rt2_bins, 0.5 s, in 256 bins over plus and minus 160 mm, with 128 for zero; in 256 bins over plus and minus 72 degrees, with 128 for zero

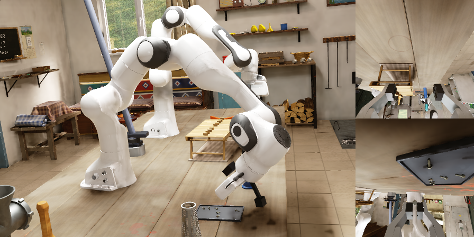R 532 -578 64, -62 32 -71, -41 -91 -5, 6. L 531 337 164, -5 -42 -91, 99 -11 0, 60. Camera 720 -1784 579, -26 94 -22, 97 24 -9

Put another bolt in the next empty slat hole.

0 127 172 203 144 116 150 255 128 128 128 128 128 128 63
